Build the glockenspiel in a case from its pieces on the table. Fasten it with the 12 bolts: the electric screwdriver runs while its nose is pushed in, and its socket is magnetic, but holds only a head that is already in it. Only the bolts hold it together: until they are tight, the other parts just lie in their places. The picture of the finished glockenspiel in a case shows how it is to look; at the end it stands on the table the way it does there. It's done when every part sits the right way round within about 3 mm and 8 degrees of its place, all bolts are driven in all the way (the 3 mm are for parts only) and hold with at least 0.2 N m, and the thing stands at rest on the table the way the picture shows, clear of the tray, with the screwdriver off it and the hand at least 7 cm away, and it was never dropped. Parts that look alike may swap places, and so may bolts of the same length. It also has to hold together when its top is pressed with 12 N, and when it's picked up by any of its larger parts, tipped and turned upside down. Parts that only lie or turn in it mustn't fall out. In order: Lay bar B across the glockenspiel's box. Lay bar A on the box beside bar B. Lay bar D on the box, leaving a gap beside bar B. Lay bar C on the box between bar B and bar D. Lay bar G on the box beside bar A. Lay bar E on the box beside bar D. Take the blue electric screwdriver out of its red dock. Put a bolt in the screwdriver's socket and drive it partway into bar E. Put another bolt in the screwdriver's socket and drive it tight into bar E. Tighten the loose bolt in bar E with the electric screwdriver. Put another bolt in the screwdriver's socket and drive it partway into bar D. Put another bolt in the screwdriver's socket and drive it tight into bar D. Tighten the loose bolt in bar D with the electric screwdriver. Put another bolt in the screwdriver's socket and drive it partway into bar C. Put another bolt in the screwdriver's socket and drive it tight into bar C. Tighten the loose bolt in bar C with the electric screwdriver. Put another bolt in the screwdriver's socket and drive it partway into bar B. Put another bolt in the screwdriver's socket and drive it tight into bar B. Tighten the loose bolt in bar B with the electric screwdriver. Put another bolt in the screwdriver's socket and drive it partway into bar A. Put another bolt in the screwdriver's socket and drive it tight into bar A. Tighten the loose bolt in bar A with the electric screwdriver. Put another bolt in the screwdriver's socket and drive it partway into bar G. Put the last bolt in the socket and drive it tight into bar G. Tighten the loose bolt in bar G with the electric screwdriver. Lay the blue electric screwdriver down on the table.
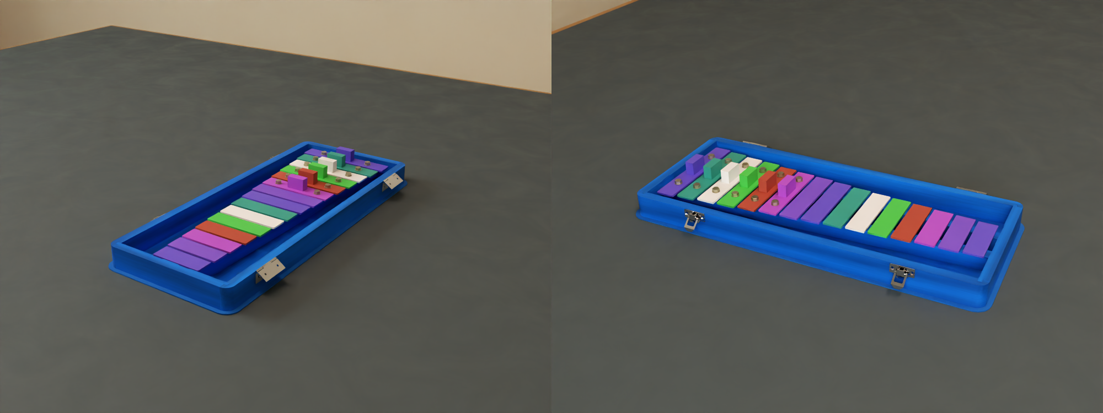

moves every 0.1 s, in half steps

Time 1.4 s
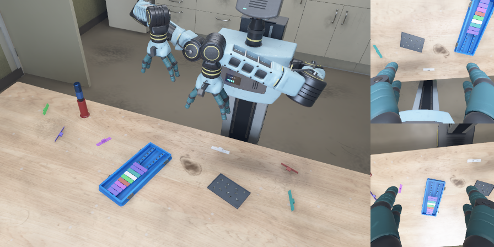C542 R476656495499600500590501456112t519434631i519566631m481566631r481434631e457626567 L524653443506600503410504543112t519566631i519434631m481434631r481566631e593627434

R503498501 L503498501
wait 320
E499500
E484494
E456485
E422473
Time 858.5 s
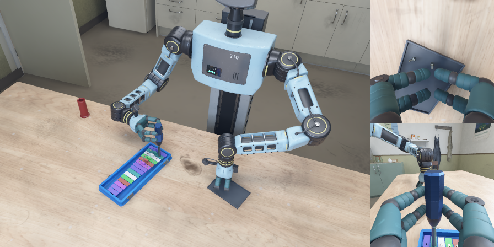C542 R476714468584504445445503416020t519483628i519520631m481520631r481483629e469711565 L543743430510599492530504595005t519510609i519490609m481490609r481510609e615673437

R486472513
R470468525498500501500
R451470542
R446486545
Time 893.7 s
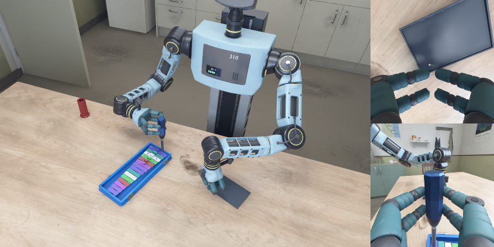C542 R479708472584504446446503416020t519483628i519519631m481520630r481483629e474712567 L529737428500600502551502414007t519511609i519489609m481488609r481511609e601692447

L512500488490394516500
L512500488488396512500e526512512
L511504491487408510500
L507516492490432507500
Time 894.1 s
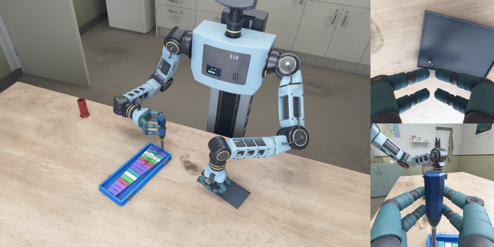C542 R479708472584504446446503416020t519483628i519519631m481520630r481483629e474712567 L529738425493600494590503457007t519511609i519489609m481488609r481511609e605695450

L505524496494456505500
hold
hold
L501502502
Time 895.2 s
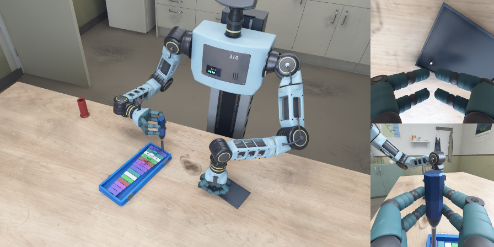C542 R479708472584504446446503416020t519483628i519519631m481520630r481483629e474712567 L530741423493599490597504474007t519511609i519489609m481488609r481511609e606697452

hold
hold
hold
hold
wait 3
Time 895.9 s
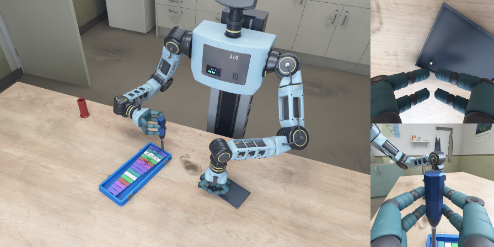C542 R479708472584504446446503416020t519483628i519519631m481520630r481483629e474712567 L530741423493599490597504474007t519511609i519489609m481488609r481511609e606697451

hold
hold
hold
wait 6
R503504501 L503504501
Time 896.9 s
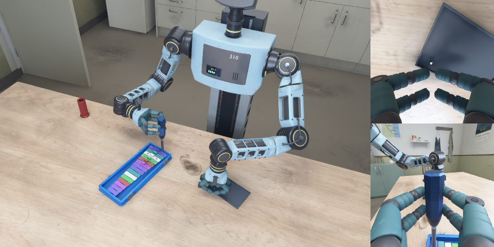C542 R479708472584504446446503416020t519483628i519519631m481520630r481483629e474712567 L530741423493599490597504474007t519511609i519489609m481488609r481511609e606697451

R502510499 L503512503
R502512499 L503512503
hold
hold
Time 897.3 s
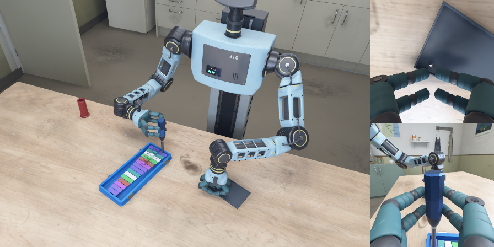C542 R479710472584504446446503416020t519483628i519519631m481520630r481483629e474712567 L530743423493599490597504474007t519511609i519489609m481488609r481511609e606697452

hold
R501498502
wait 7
R501500502
R501502502
hold
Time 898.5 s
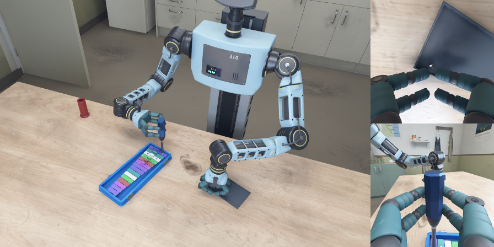C542 R479711472584504446446503416020t519483628i519519631m481520630r481483629e474712567 L530743423493599490597504474007t519511609i519489609m481488609r481511609e606697452

R503502501
R503502501
hold
hold
hold
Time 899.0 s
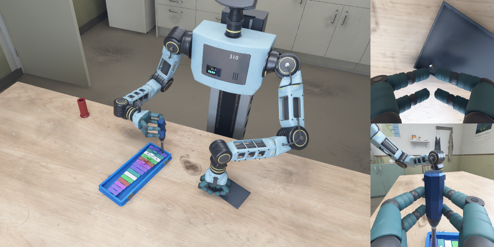C542 R479711472584504446446503416020t519483628i519519631m481520630r481483629e474712567 L530743423493599490597504474007t519511609i519489609m481488609r481511609e606697452

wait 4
Re492496506
hold
hold
hold
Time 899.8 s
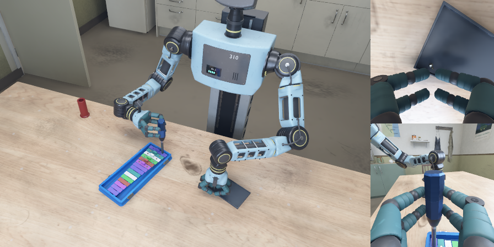C542 R479711472584504446445503416020t519483628i519519631m481520630r481483629e473712567 L530743423493599490597504474007t519511609i519489609m481488609r481511609e606697452

hold
R501500502
R501502502
R503504501
R503504501
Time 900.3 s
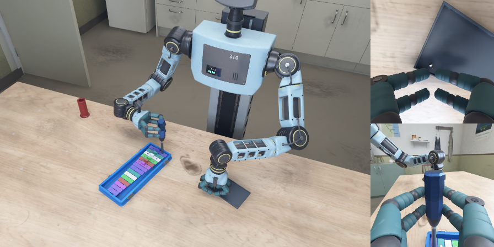C542 R479712472584504446446503416020t519483628i519519631m481520630r481483629e473712567 L530743423493599490597504474007t519511609i519489609m481488609r481511609e606697452

R503504501
hold
R501504502
R501506502
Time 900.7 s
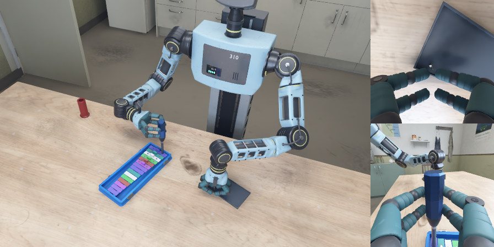C542 R479712472584504446445503416020t519483628i519519631m481520630r481483629e473712567 L530743424493599490597504474007t519511609i519489609m481488609r481511609e606697452

R501508502
R503508501
R503508501
hold
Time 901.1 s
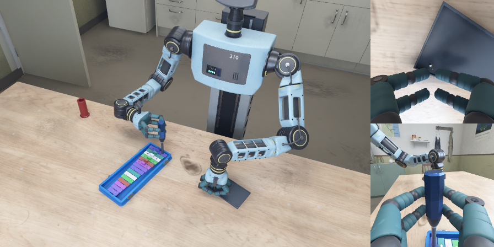C542 R479713472584503446445503416020t519483628i519519631m481520630r481483629e474712567 L530743424493599490597504474007t519511609i519489609m481488609r481511609e606697452

hold
hold
hold
hold
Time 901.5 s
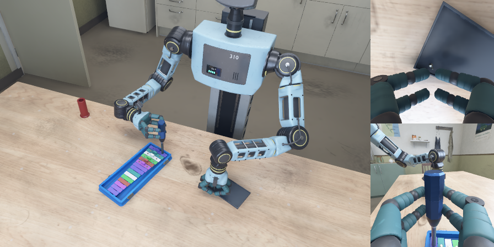C542 R479713472584503446445503416020t519483628i519519631m481520630r481483629e474712567 L530743424493599490597504474007t519511609i519489609m481488609r481511609e606697452

hold
hold
R501500502
R501496502
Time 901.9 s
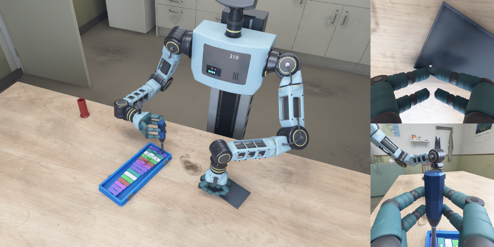C542 R479713472584503446445503416020t519483628i519519631m481520630r481483629e474712567 L530743424493599490597504474007t519511609i519489609m481488609r481511609e606697452

R501496502
hold
hold
hold
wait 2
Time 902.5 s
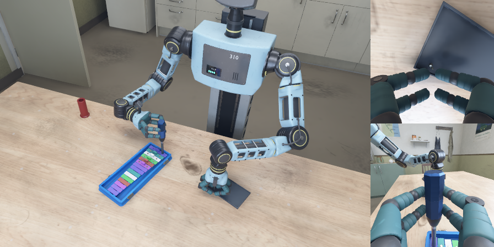C542 R479712472584504446445503416020t519483628i519519631m481520630r481483629e473712567 L530743423493599490597504474007t519511609i519489609m481488609r481511609e606697452

Re490494507
hold
hold
hold
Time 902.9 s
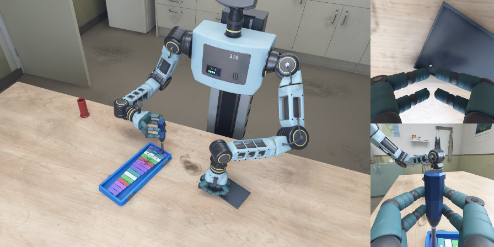C542 R479712472584504446445503416020t519483628i519519631m481520630r481483629e472711568 L530743424493599490597504474007t519511609i519489609m481488609r481511609e606697452

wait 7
R501498502 L502502499
R501492502 L501510502
R503482501 L501518502
R503468501 L501520502
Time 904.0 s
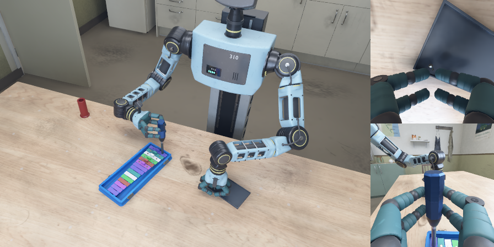C542 R479712472584504446445503416020t519483628i519519631m481520630r481483629e472711568 L530744423493599490597504474007t519511609i519489609m481488609r481511609e606697452

R503458501 L501514502
R503450501 L501508502
R501450502
R501464502
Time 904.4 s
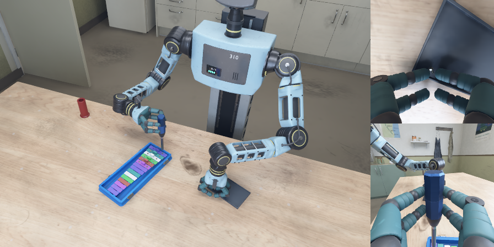C542 R479704472584504446446503416020t519483628i519519631m481520630r481483629e470710568 L530746423493599490597504474006t519511608i519489608m481488609r481511609e606698453

R501480502 Li500499501
Lt500501501
hold
hold
hold
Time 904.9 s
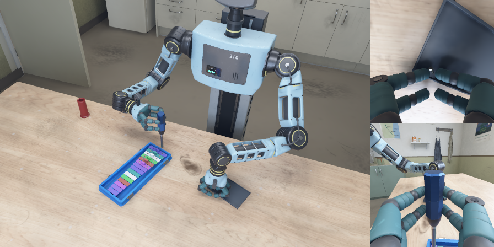C542 R479702472584504446446503416020t519483628i519519631m481520630r481483629e470710568 L530746423493599490597504474006t519511609i519489609m481488609r481511609e606698453

Lt500501502
Li500498502
hold
hold
hold
Lt500502502
Li500498502
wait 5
Lt500498501i500502501m500503500r500497500
Lt500496500i500504500m500505500r500495500
Lt500495500i500505500
Lt500495500i500505500m500505500r500495500
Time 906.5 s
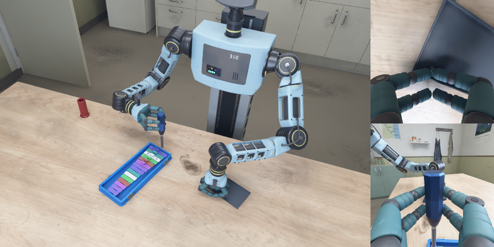C542 R479702472584504446446503416020t519483628i519519631m481520630r481483629e470710568 L530746423493599490597504474000t519507608i519492609m481492609r481508609e606698453

Lt500500501i500501500m500501499r500499500
Lt500498499i500504498m500505497r500496497
Lr500495497
hold
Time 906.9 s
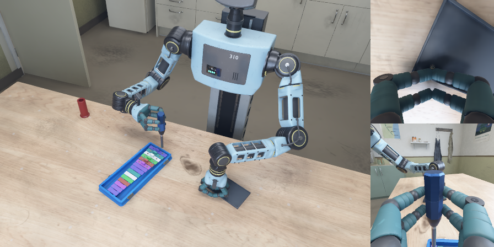C542 R479702472584504446446503416020t519483628i519519631m481520630r481483629e470710568 L530746423493599490597504474000t519505608i519495608m481494609r481506609e606698453

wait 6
L503498503
L503496503
L503494501i500503498
L501492502t500498499i500504498m500505497r500495497
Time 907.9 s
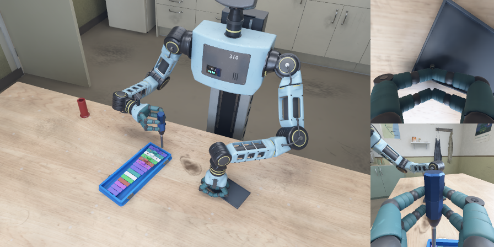C542 R479702472584504446446503416020t519483628i519519631m481520630r481483629e470710568 L530746424493599490597504474000t519505608i519495608m481494609r481506609e606698453

L500488500i500504497m500506496r500495496
L501486502t500497498i500505497r500494496
L501482502t500496498i500505496m500507495r500493495
L503484501i500506496m500508495
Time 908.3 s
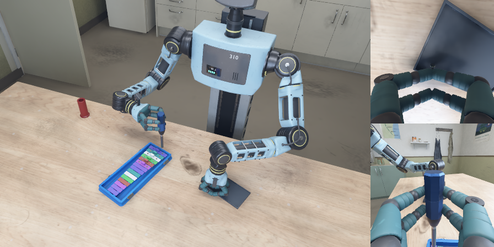C542 R479702472584504446446503416020t519483628i519519631m481520630r481483629e470710568 L530744424493599490597504474000t519505608i519495608m481494609r481505609e606697452

L503484501t500496497i500507495m500508494r500492494
Lt500495497m500509494
Lt500495496
hold
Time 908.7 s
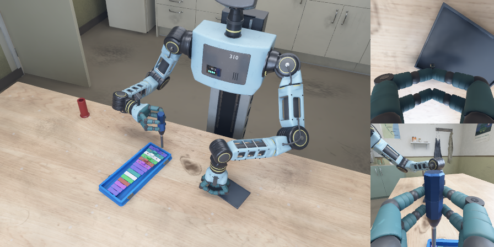C542 R479702472584504446446503416020t519483628i519519631m481520630r481483629e470710568 L530742424493599490597504474000t519505609i519495609m481495609r481505609e606697452

Li500508494
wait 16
L501498502
L501482502500506500500
L499462503502514499500
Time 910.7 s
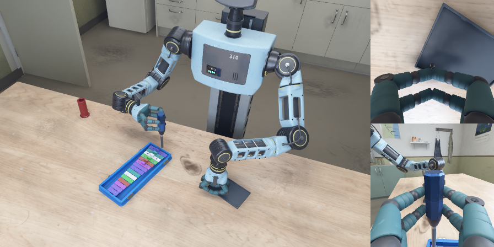C542 R479702472584504446446503416020t519483628i519519631m481520630r481483629e470710568 L530741424493599490596504474000t519505608i519495609m481495609r481505609e606697452

L498462505505540497500
L495476509511570495500
L494490511514594491500
L492498512515606489500
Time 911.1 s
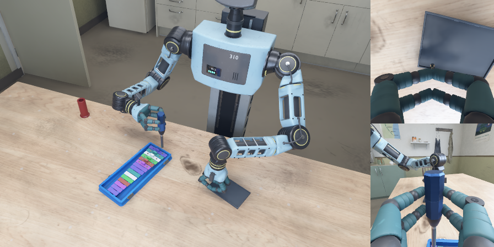C542 R479702472584504446446503416020t519483628i519519631m481520630r481483629e470710568 L529737426493600497583504444000t519505608i519495608m481495609r481505609e605694448

L493500514514612487500
L491502515510612484500
L492500517508612483500
R503498501 L492500517505612482500
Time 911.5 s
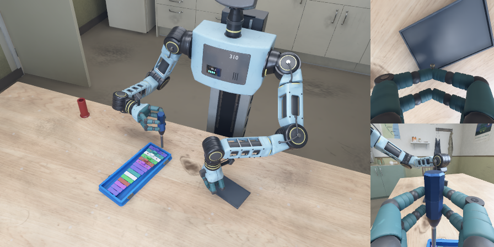C542 R479702472584504446446503416020t519483628i519519631m481520630r481483629e470710568 L529737429503600505533504406000t519505608i519495608m481495609r481505609e600689445

R507500486505504497500 L492500517502612481500
R510504465514508491500 L492502517500612480500i500507494
R516506435523514483500 L492502517496612482500
R522510409533518476500 L493502519494612483500
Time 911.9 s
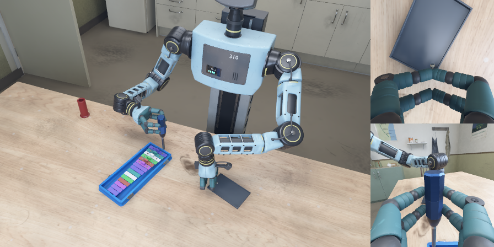C542 R480703467582504443443511419020t519483628i519519631m481520630r481483629e470711566 L529738432515599499470504405000t519505608i519495608m481495609r481505609e595685442

R525510392539522471500 L493502519491612484500
R528512384542524467500 L493502519489612485500
R529512381544526467500 L495502518485612487500
R531510380545526468500 L496502520484612490500
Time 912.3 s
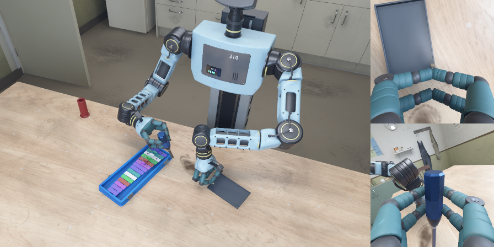C542 R485705448576504435439539431020t519483628i519519631m481520630r481483629e469712555 L530738434518597481419504442000t519505608i519495608m481495609r481505609e595681440

R531508380545526468500 L498502519483612492500
R531508380547526468500 L498502519482612495500
R531508380546526466500 L499502518482612499500
R532510382544526467500 L499504518482612504500
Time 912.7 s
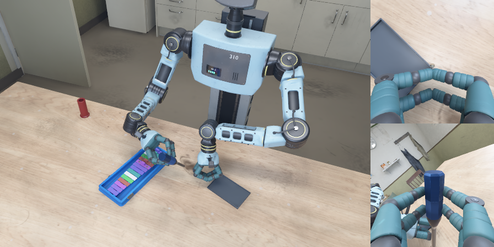C542 R490706428568509427441566454020t519483628i519519631m481520630r481483629e470712541 L530739435503593464400504502000t519505608i519495608m481495609r481505609e600677438

R537522404538524474500 L499504518483610506500
R541536435532520479500 L499502516484606508500
R539544471520514486500 L498500514486592509500
R532544498 L499500512491576509500i500507495
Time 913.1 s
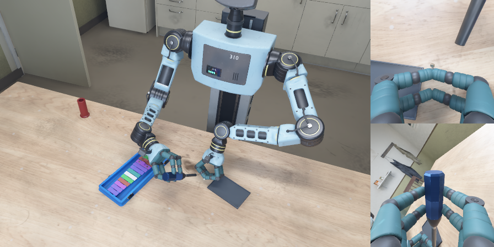C542 R497711415561515422447581474020t519483628i519519631m481520630r481483629e473712532 L530740436476589461419504558000t519504608i519496608m481495609r481505609e612672436

R522532510 L500500509494550507500
hold
hold
R501500502
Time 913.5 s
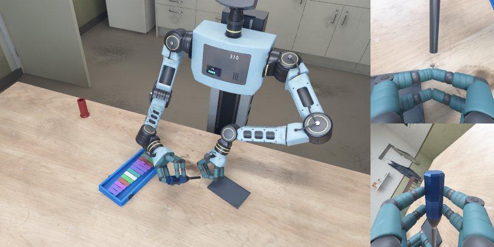C542 R499715416560515421448582476020t519483628i519519631m481520630r481484629e476713533 L529740436466587465433503574000t519504608i519496608m481495609r481505609e617670437

L500498500500502500500
hold
hold
hold
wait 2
